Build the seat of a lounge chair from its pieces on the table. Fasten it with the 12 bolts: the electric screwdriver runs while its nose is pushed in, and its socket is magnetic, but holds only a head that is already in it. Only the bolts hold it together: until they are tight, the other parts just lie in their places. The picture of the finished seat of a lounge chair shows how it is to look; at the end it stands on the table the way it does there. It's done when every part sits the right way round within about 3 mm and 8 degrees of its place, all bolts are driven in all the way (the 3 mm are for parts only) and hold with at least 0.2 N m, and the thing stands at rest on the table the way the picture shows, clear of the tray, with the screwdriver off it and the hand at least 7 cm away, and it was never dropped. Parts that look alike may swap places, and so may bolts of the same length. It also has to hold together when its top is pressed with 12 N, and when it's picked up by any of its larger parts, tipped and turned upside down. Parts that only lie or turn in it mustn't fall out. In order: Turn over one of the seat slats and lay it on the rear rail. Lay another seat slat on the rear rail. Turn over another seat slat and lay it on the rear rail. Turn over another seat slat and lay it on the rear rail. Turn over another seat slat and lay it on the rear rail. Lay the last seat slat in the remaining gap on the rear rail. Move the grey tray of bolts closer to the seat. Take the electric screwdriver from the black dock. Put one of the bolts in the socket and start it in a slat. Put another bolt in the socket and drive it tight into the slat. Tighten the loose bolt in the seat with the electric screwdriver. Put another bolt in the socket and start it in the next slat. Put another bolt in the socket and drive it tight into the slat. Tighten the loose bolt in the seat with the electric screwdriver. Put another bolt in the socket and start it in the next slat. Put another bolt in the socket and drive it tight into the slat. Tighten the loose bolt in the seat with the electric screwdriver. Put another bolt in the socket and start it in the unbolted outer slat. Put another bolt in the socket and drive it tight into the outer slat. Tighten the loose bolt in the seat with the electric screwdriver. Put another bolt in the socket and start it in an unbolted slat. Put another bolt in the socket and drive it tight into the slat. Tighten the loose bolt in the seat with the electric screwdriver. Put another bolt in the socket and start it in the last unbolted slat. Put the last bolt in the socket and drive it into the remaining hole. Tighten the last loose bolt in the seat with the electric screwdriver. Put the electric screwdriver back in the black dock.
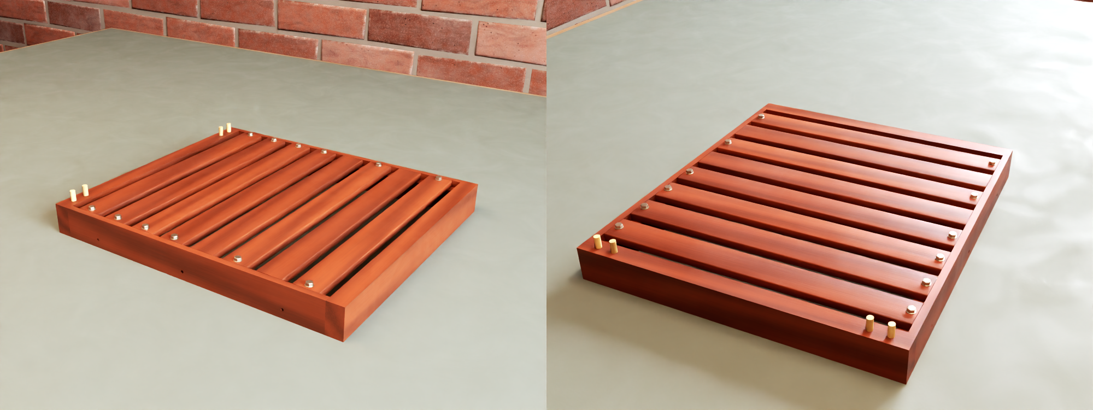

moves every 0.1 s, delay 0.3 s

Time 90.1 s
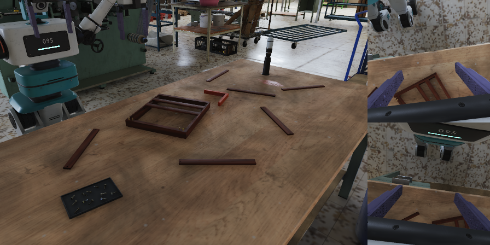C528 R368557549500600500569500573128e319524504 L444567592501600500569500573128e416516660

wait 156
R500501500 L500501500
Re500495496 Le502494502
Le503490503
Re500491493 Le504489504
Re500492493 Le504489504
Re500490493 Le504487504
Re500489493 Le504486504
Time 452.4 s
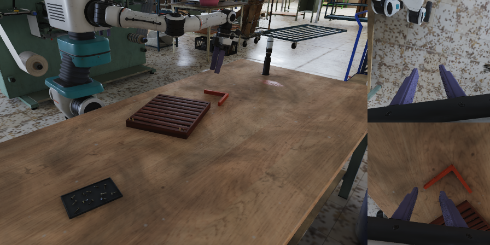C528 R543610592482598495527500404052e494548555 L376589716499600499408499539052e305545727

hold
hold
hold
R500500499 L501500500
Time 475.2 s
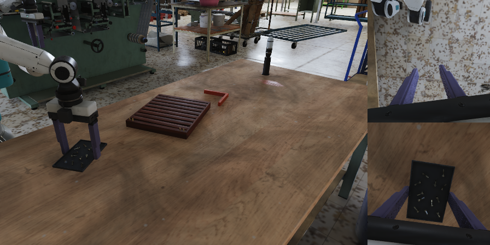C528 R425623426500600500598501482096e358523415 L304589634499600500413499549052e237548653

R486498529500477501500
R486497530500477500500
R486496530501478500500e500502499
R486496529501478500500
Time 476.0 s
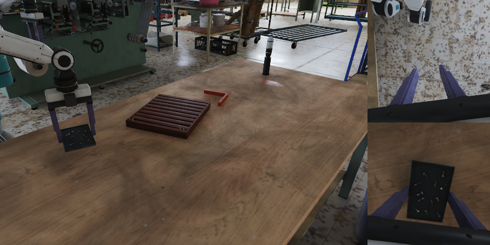C528 R413623452500600500587500550096e356522414 L304589634499600500413499549052e237547653

R487499527500480500500
R488501525500482500500
R490503522500483500500
R491504519500485500500e511510503
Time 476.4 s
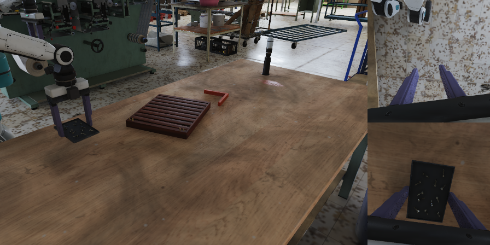C528 R408623463499600500568500573096e360523415 L304589634499600500413499549052e237548653

R491506516500488500500
R492509514501490500500
R493511511500492501500
R495511508500494500500
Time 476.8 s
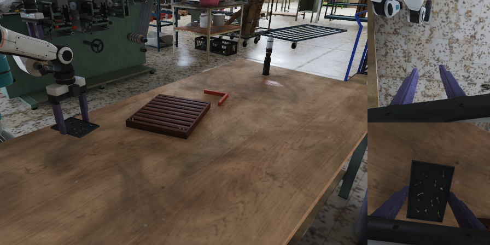C528 R403626474500600499544501590096e365526417 L304589634499600500413499549052e237547653

R497511504500497500500
R498511502500498500500
R499511501
R499510501
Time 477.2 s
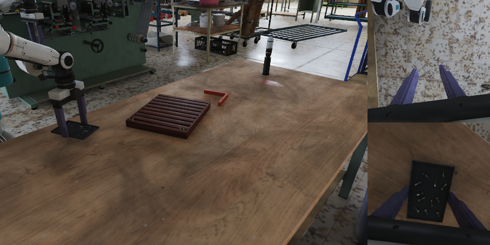C528 R401631478499600500535501594096e370529419 L304589634499600500413499549052e237547653

R500507500
R500505501
R499503500
R500501500
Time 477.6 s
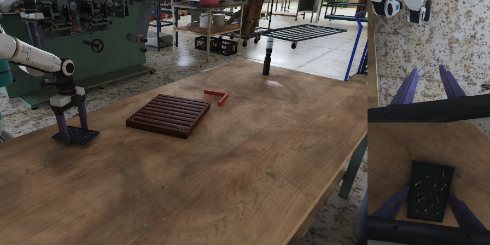C528 R400638478499600500533501594096e373531420 L304589634499600500413499549052e237547653

R500500500
hold
R500499500
hold
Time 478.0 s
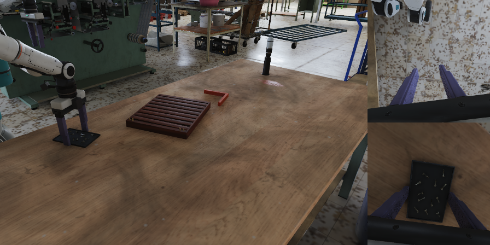C528 R400640478499600500533501594096e374532421 L304589634499600500413499549052e237547653

hold
hold
hold
hold
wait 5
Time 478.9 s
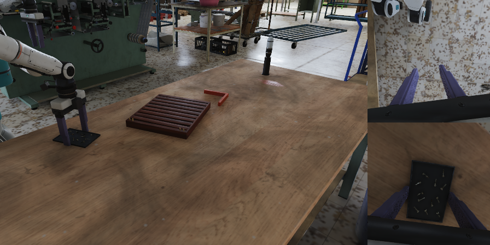C528 R400640478499600500533500594096e374532421 L304589634499600500413499549052e237547653

hold
hold
hold
hold
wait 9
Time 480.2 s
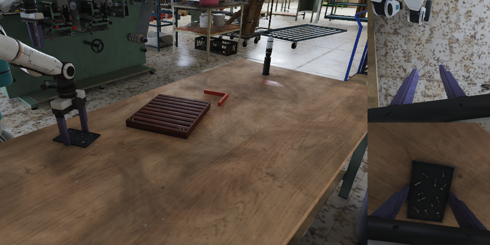C528 R400640478499600500533500594096e374532421 L304589634499600500413499549052e237547653

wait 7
R500502501500500500524
hold
hold
hold
hold
hold
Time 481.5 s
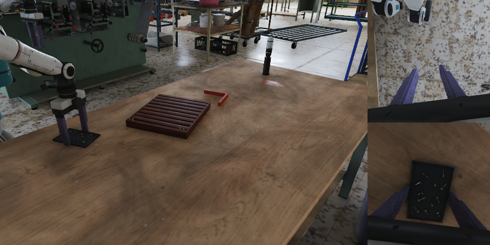C528 R400640478499600500533500594096e374532421 L304589634499600500413499549052e237547653

R500501499
R500499499
R500495499
R500489500
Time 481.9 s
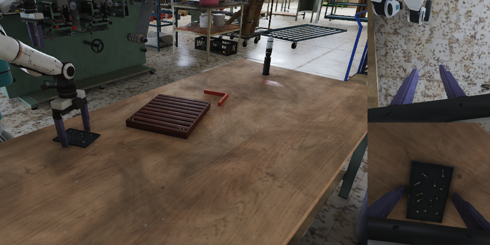C528 R400640479499600500533500594119e374532421 L304589634499600500413499549052e237547653

R500484500
R500481500
R500481500
R499482500
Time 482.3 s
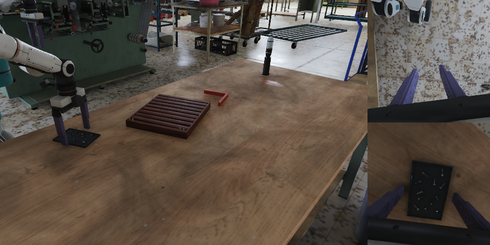C528 R401637478499600500533500594120e373531421 L304589634499600500413499549052e237547653

R499482500500500500460
R500479500500500500460e490498496
R500476500500500500460
R500472500500500500460
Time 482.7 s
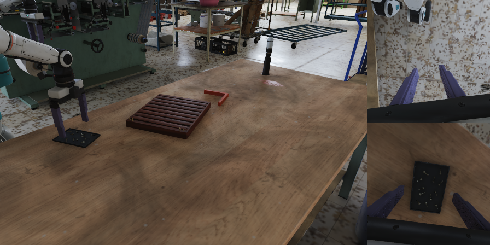C528 R400629479499600500533500594120e370528419 L304589634499600500413499549052e237547653

R500472499500500501464
R500479500
R500488500
R500495500
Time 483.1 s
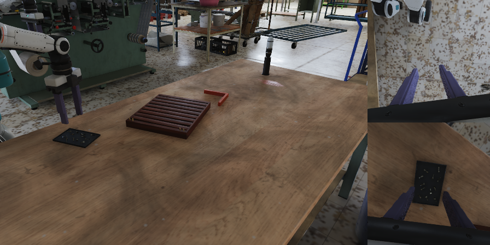C528 R400617478500600500533500594059e365526417 L304589634499600500413499549052e237548653

hold
hold
hold
hold
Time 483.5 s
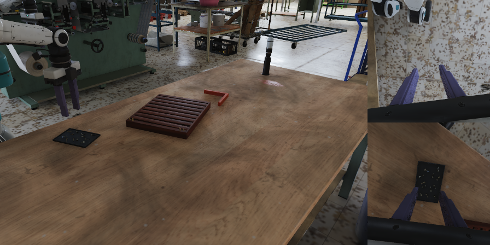C528 R400613478499600500533500594052e363526416 L304589634499600500413499549052e237548653

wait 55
B500500502
R501500503500499500500 L497500501500499500500 B500500511
R504500510500497500500 L490500502500497500500 B500500524
R505500516499496500500 L485500502500496500500 B500500530
R503500513 L488500502 B500500523
R500500500500500499500 L500500500500500500500 B501500509
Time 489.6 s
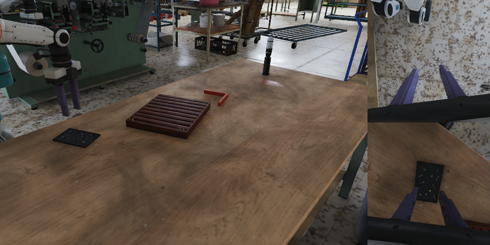C528 R401613480499600500531500595052e365526417 L302589634499600500412499548052e235548653

R498500487501503499500 L512500498500503500500 B504500500
R496500484501504500500 L515500498500504500500 B510500498
R497500491 L510500500 B516500499
B522500500
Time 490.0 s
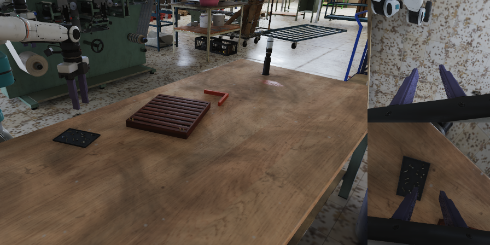C528 R405613492500600499522501598052e376528425 L291589636499600500408499539052e222547648

R500501500 B527500500
B532500500
B537500500
B542500500
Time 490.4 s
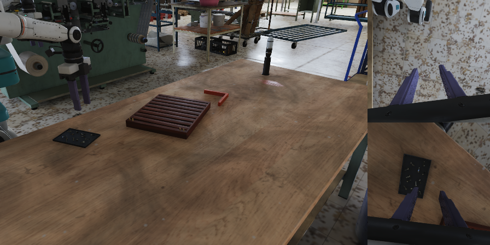C528 R408613492500600500526500597052e375525427 L300589640499600500410499543052e232548654

B546500500
B550500500
B554500500
B558500500
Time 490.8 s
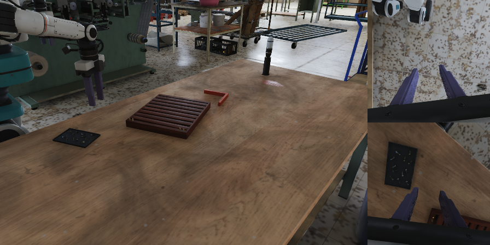C528 R419613503500600500526500597052e387525438 L312589651499600500410499543052e244548665

B562500500
B565500500
B567500500
B569500500
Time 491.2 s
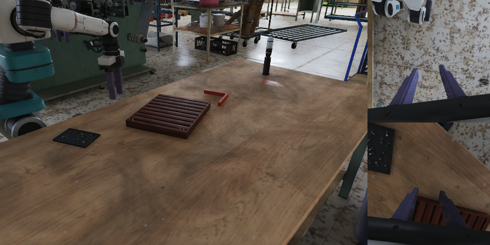C528 R434613517500600500526500597052e403525455 L326589665499600500410499543052e260548682

B570500500
B572500500
B573500500
B573500500
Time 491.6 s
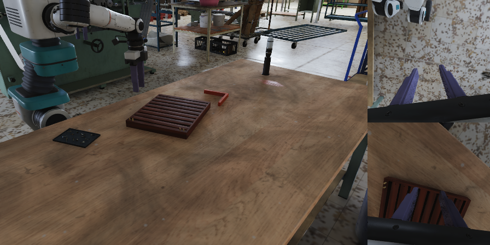C528 R457613540500600500526500597052e424525475 L349589688499600500410499543052e281548702

B573500500
B573500500
B572500500
B571500500
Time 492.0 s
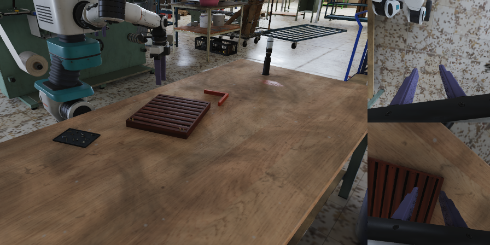C528 R480613563499600500526500597052e447525498 L372589710499600500410499543052e304548725

B569500500
B567500500
B565500500
B562500500
